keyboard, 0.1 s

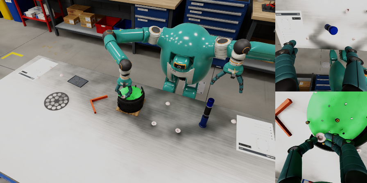R -97 869 929, -10 99 0, 99 10 -1, 18, tips 0 -18 146, 12 17 147, -12 17 147. L 477 681 795, 0 100 -1, -91 0 41, 126, tips 0 75 145, 12 -74 147, -12 -74 147. Base. Camera 1007, 0 67 74, 100 1 0

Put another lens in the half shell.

R> r6
